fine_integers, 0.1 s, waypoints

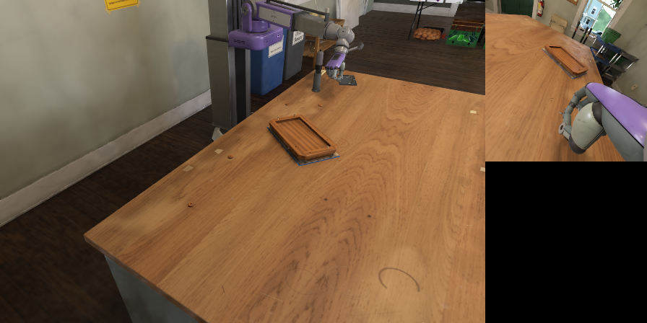R 723 -308 101, 22 -5 -97, -20 -98 1, 0, tips 18 43 102, 20 54 103, 7 33 70, -8 29 64, -17 31 57. Base. Camera 1205 -1810 698, -47 67 -58, 82 57 -2
72270,-30796,10118,30774,-3039,3473,0,1797,4350,10236,2010,5398,10269,685,3280,7009,-762,2914,6361,-1689,3091,5683,0,0,0

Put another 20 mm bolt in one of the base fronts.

72794,-36241,10054,30793,-1257,2546,0,1844,4765,9974,2001,5059,10056,676,3281,7107,-785,2930,6343,-1619,3093,5744,-6,80,0
